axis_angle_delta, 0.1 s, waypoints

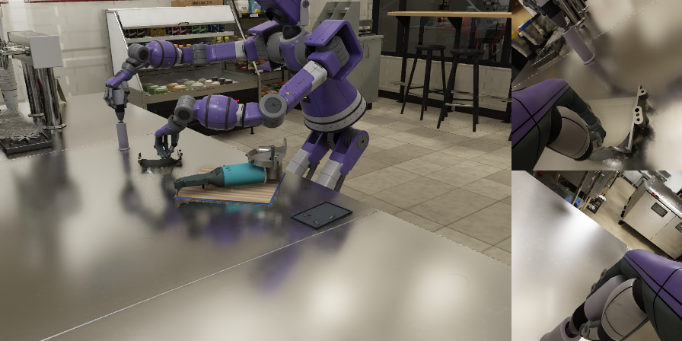R 664 -393 183, 4 1 -100, 100 0 4, 25, tips 17 25 125, 24 63 126, 7 65 125, -10 43 55. L 601 -94 39, 2 -6 -100, -31 95 -7, 0, tips 15 -52 120, 20 -58 126, 4 -50 123, -12 -53 121. Base. Camera 1280 1436 572, -54 -77 -34, -82 58 -2

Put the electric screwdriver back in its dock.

right position: 0.0 0.1 -0.7; gripper: 1.0; thumb: 0.3 3.2 -1.1; index: -0.3 -1.6 -0.5; middle: -0.1 -1.8 -0.9
left position: -0.1 0.1 0.0; rotation: 0.39 0.07 0.92 0.4; gripper: 0.1; thumb: 0.3 -1.2 -0.6; index: 0.0 1.5 -0.7; middle: 0.0 0.3 -0.2; ring: 0.0 0.1 -0.1
base: 0.0 0.0 0.0
